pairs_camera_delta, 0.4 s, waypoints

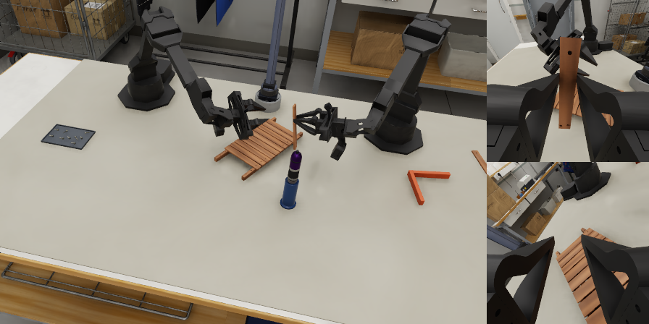R 64 -150 1256, 80 -7 59, 27 93 -25, 34. L 160 -123 1153, -93 -12 35, 36 -52 77, 20. Camera 887, 4 -73 -69

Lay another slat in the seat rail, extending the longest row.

R: position x=-10 y=+0 z=-15 rotation rx=-6.2 ry=+14.0 rz=-2.8 grip=-1 | L: position x=-42 y=-32 z=+22 rotation rx=+8.6 ry=-9.6 rz=+1.2 grip=-4
